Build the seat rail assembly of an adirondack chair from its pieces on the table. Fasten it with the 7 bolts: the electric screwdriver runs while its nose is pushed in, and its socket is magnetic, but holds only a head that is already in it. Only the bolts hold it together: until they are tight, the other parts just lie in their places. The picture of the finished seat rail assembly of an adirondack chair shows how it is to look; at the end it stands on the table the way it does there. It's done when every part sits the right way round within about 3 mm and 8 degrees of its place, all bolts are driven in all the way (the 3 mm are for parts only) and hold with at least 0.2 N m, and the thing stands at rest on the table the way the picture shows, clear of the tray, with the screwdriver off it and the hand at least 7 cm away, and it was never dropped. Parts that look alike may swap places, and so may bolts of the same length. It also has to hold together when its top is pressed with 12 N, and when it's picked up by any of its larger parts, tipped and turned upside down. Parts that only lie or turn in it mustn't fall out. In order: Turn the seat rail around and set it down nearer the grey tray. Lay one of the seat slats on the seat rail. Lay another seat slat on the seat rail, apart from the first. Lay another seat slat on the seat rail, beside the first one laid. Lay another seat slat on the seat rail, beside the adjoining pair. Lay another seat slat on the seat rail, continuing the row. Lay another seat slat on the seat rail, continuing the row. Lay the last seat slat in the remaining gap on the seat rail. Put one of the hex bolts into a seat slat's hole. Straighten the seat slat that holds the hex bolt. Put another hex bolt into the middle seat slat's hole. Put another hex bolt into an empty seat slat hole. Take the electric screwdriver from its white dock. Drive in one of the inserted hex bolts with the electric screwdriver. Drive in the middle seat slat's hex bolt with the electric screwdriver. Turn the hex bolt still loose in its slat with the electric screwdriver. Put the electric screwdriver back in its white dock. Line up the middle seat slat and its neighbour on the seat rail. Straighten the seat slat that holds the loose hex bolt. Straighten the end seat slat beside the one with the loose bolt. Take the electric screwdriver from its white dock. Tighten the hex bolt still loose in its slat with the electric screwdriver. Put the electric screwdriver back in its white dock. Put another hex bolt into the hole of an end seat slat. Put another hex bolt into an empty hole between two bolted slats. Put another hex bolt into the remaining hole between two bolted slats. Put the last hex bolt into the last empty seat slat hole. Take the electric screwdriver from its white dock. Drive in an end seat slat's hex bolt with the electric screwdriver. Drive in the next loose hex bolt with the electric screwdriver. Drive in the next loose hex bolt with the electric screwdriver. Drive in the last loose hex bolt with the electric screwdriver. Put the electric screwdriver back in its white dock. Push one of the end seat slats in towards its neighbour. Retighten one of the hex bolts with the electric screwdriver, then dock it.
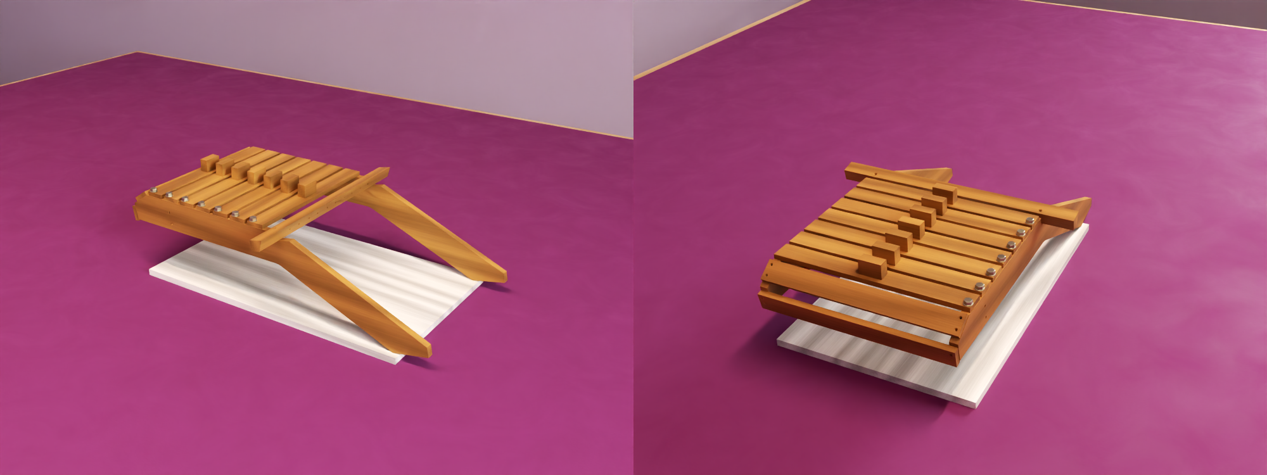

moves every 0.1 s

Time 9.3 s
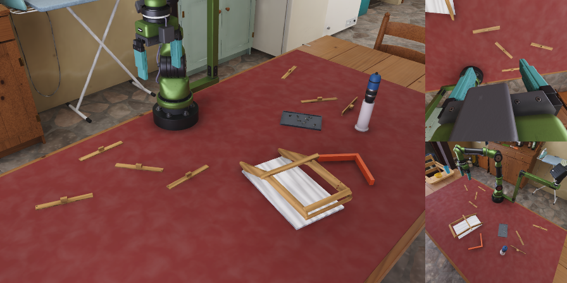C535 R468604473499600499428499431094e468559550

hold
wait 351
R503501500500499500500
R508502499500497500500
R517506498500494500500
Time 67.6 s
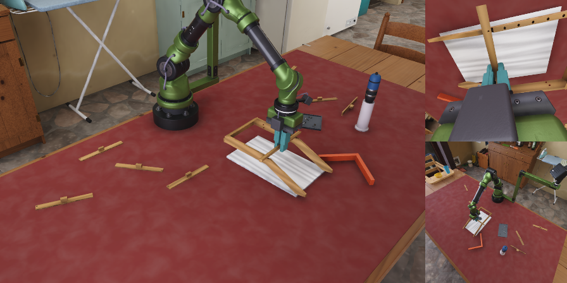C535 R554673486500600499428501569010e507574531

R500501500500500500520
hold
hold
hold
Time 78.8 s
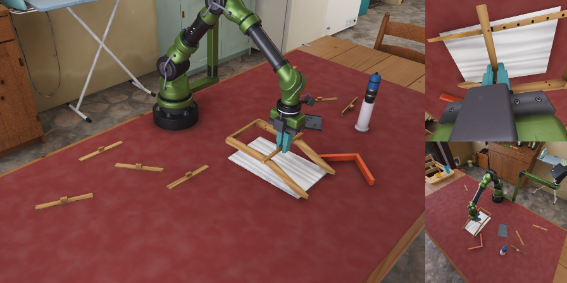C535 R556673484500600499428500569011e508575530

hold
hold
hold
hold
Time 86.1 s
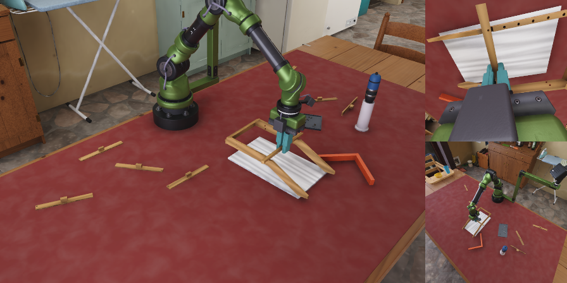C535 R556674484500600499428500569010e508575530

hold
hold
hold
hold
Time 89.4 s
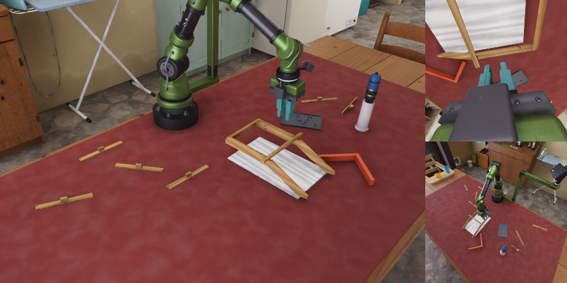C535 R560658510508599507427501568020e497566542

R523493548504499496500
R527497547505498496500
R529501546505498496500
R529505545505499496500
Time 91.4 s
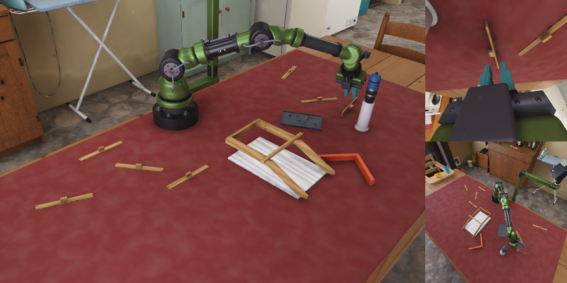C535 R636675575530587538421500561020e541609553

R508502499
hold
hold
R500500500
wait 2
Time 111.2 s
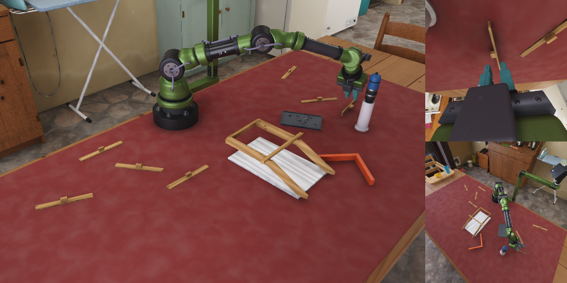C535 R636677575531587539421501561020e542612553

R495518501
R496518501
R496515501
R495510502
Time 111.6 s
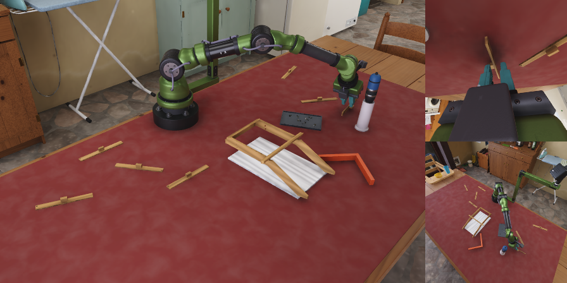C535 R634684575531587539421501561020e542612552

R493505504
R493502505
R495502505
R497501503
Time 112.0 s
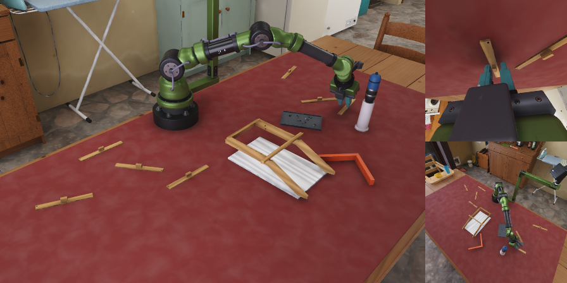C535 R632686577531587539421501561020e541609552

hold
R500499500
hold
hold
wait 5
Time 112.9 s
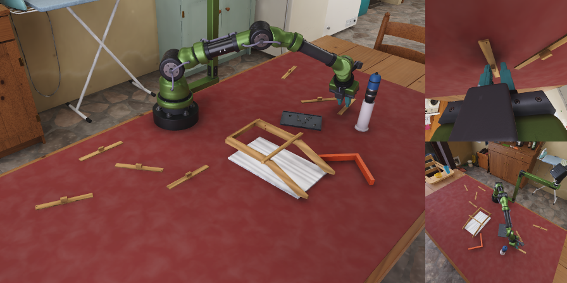C535 R631685577531587539421501561020e541609552

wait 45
R501500500
R502500498
R504501499
R506502501
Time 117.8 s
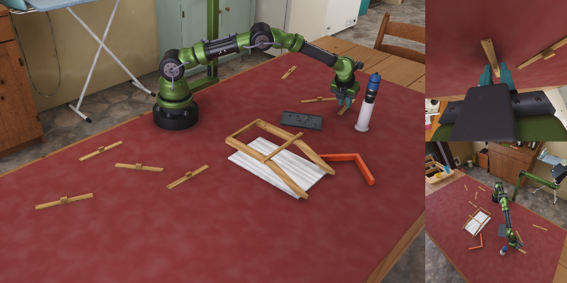C535 R633686577531587539421500561020e541610552

R507503505
R507504507
R506503507
R505502506
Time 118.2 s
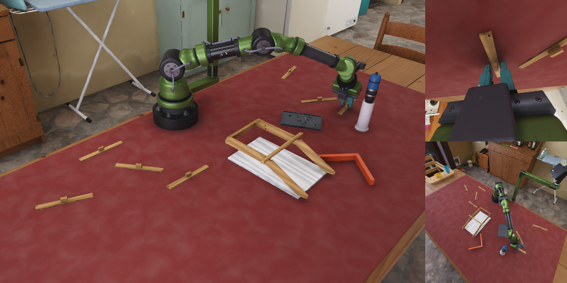C535 R635687579531587539421501561020e543615554

R504500504
hold
hold
R500500500
R500500500500500499488
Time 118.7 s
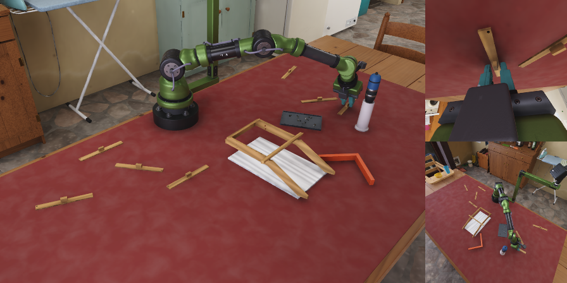C535 R636687580531587539421501561020e543617555

hold
hold
hold
hold
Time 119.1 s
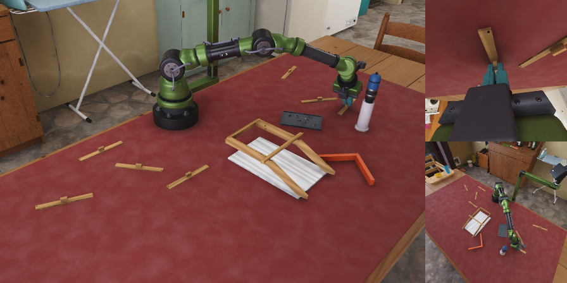C535 R636687580532586539421501561008e543616555

R500500500500500500497
hold
hold
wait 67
R500497500
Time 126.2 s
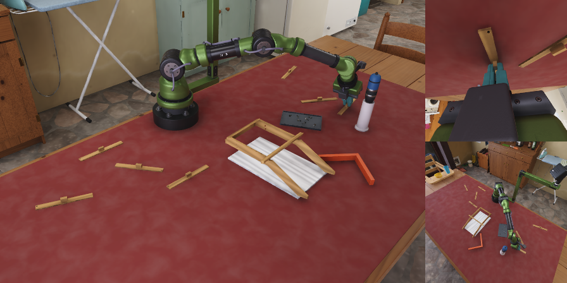C535 R636687580532586539421501561007e543616555

R498494500500499500500
R492490500500495500500
R484487500500490500500
R474483498500483500500
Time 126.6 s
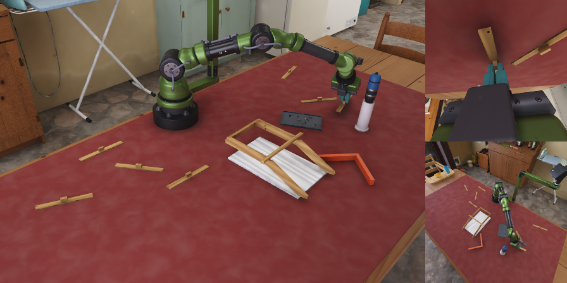C535 R631682580528586542415501553007e542611554

R465482494500477501500e489474481
R457481489500471501500
R451480486500467500500
R449481482500465500500
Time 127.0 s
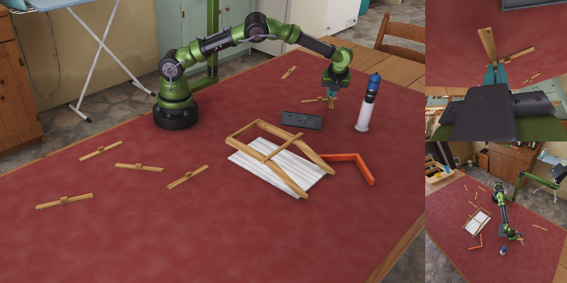C535 R615675576511587549402502519007e536600545

R450482478500465501500
R451481475500466501500
R453480473500466501500
R456480469500465501500
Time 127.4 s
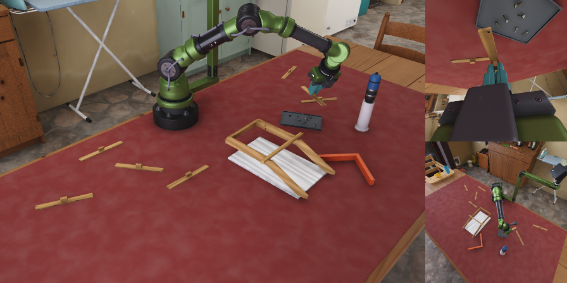C535 R592666565483587546407501463007e529591539

R458481466500465501500
R459483463500465501500
R461485461499466501500
R464486458499466501500
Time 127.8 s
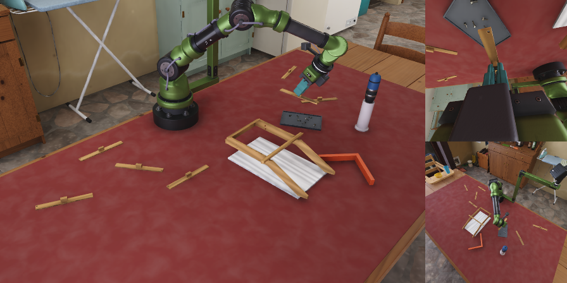C535 R575659549463587531436500423007e523586535

R467488456500465501500
R468489454500465501500
R469489453500466501500
R472491450499466501500
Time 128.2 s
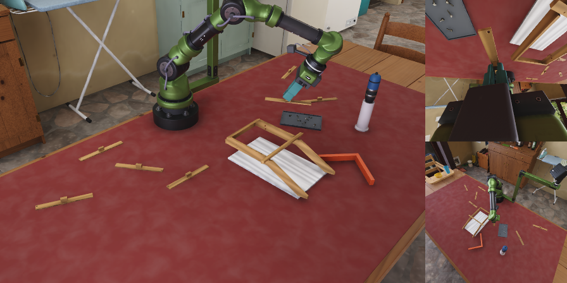C535 R562654530452587510481500402007e517581532

R475494448499465501500
R479499447499465500500
R483503446500466500500
R486507446500466501500e485494489
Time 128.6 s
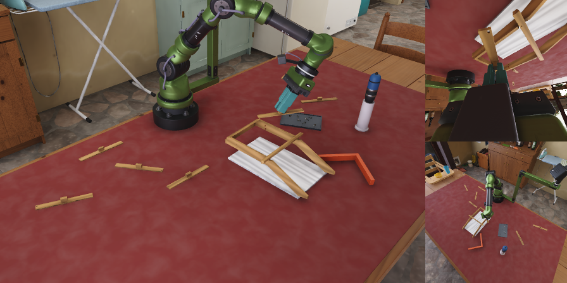C535 R554654507453587485531500405007e510576530

R489510447499467501500
R494511452499470500500
R498511460499474499500
R500508473500482500500
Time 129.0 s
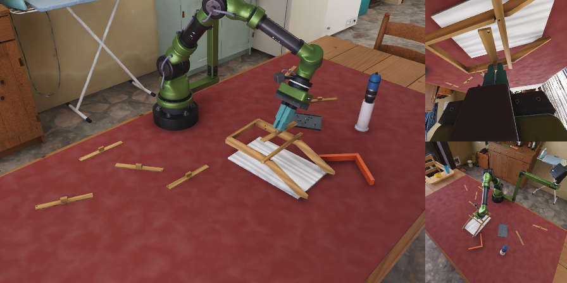C535 R551659489463587466567500426007e505575526

R501505485500489500500
R501502493500494500500
hold
R500500500
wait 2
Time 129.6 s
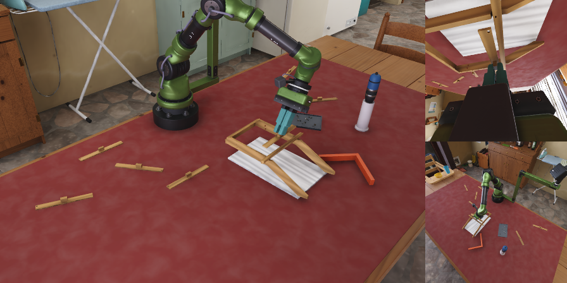C535 R551660486466587464573500431007e504575525

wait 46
R500501500
R499503500
R498506500
R498511501499501499500
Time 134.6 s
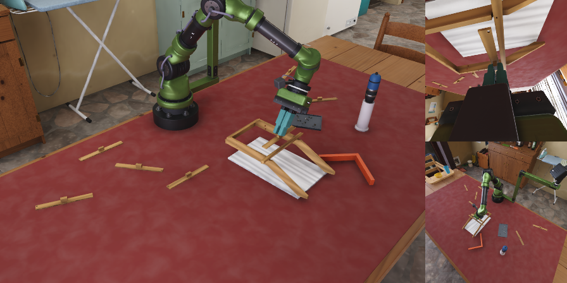C535 R551661486466587464572500431007e504575525

R498513501
R498513501500500500500
R499510501
R499507501
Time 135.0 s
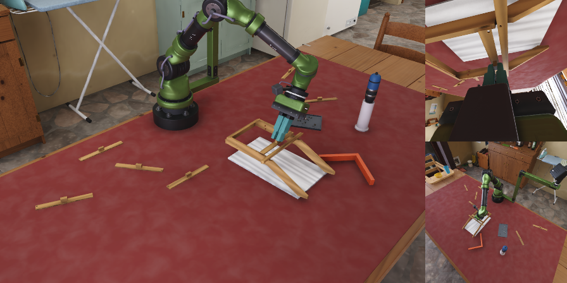C535 R550666487466587463572499431007e505576524

R500504500
hold
hold
hold
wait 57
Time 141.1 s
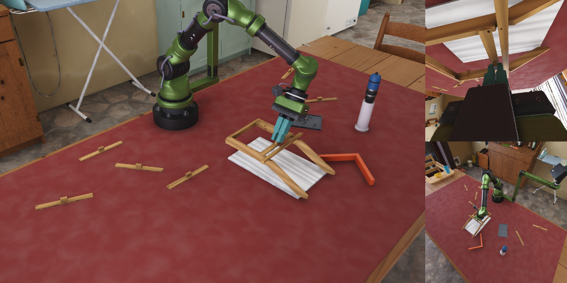C535 R550667487466587463572499431007e506576524

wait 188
R499499500
R500497500
R500493500500501500500
R500490500500503500500
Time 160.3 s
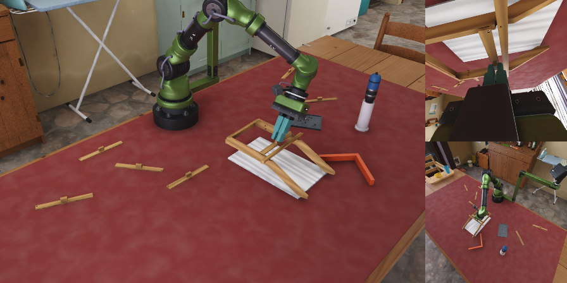C535 R550666487466587464572499430007e505576524

R499488500500509500500
R498489501500516500500
R496492503500524500500
R496496503500532500500
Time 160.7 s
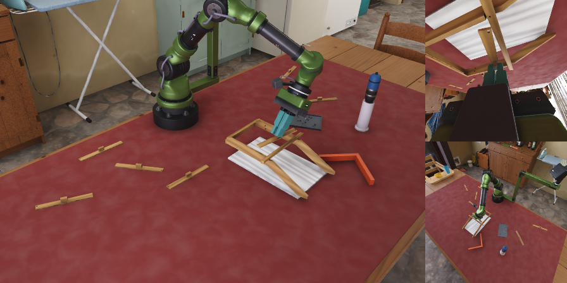C535 R549661487459587472554499416007e507577524

R497499504500537500500
R498500504500539500500
R499500504500540500500
R499500503500540500500e503513484
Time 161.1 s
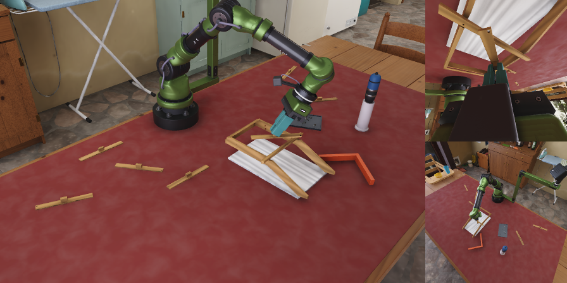C535 R548661489451587499500499400007e511583520

R500500503500540500500
R501500504501540500500
R501499503500540500500
R501499502500540500500
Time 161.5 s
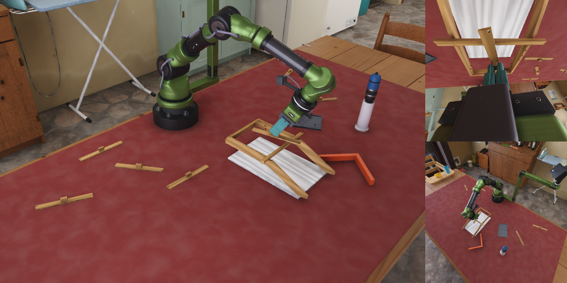C535 R548661490459587527444499417007e510586514

R502499501500540500500
R503499501500540500500
R503499501500540500500
R503498501500540500500
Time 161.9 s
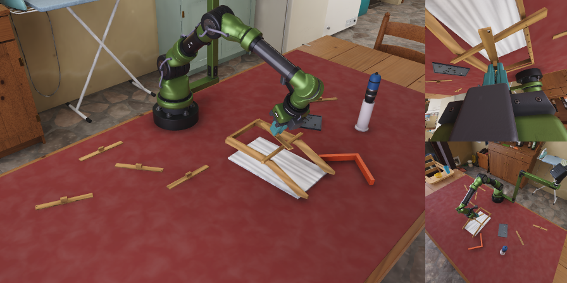C535 R549661491478587544410499456007e504584511

R503498499500540500500
R504499499500540500500
R504500498500540500500
R504500498500540500500
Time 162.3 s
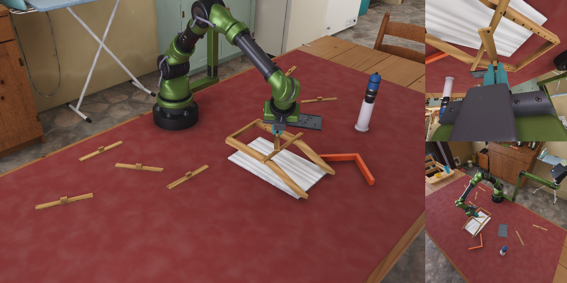C535 R551660490506587549401500514007e498578515

R503499498500537500500
R503499498500532500500
R503499498500525500500
R502499498500517500500
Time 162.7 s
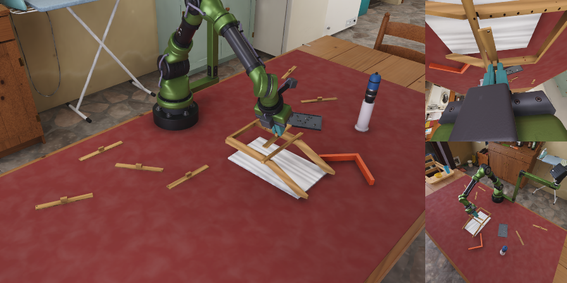C535 R552660489531587538423500564007e493572521

R500500499500509500500
R500500500
hold
hold
hold
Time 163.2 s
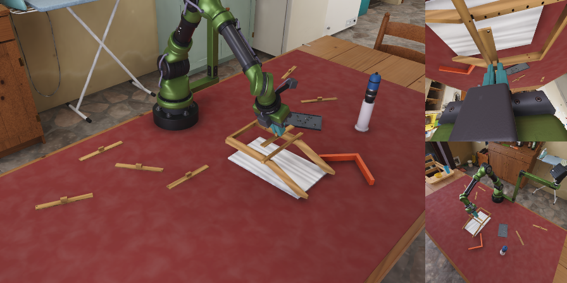C535 R552660489534587535428500570007e493571522

hold
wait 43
R500502500
R501504500
R501508500
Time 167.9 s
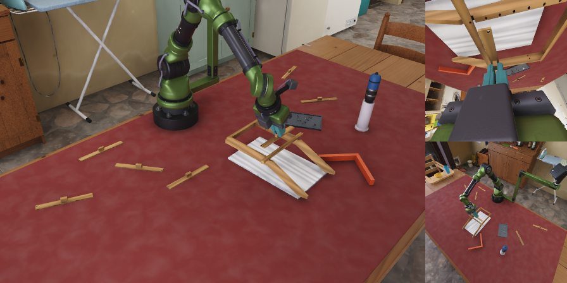C535 R553661489534587535428500570007e493571522

R500511500499499500500
R500513500
R500511500
R500508500
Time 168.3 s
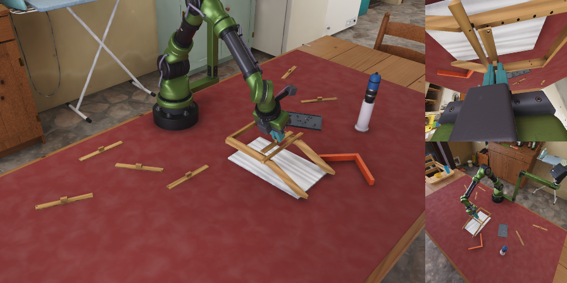C535 R553666489534587535428501569007e494572520

R500506499
hold
R500501500
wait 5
R500500500500500500500
hold
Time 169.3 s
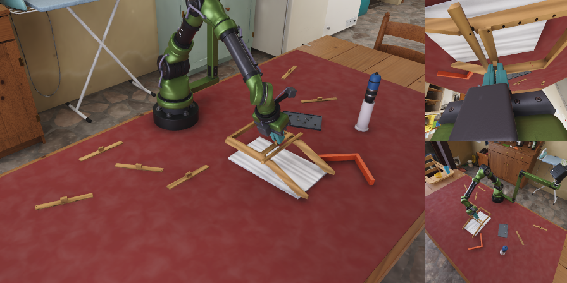C535 R553667489534587535428501569007e494573520

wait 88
R500500500500500500507
hold
hold
hold
hold
hold
hold
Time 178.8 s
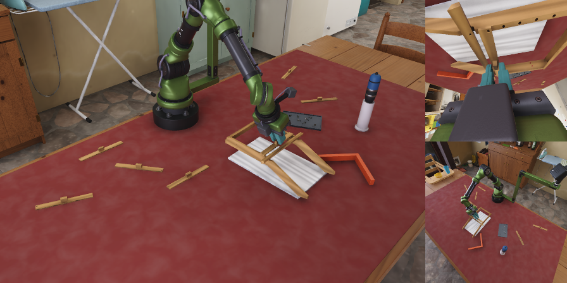C535 R553667489534587535428501569014e494573520

R500498500
R500495500
R501490505500498500500
R502485512499494501500
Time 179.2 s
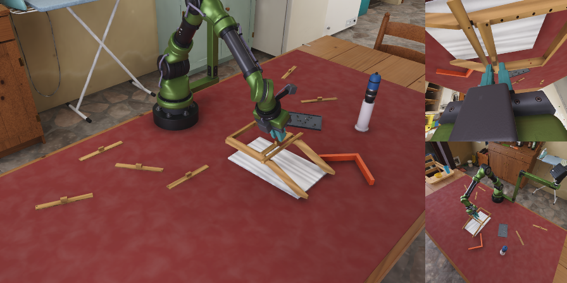C535 R553664490533587536426501568014e494572521

R503483521497488502500
R504483530496482503506
R505487538495477503500
R507491544494474503500
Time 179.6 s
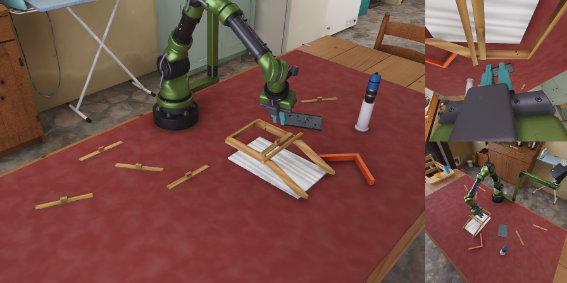C535 R555658502522590537413501549014e494568528

R508494547494472503500
R508495548493471503500
R508498548493472502500
R511500549493472500500
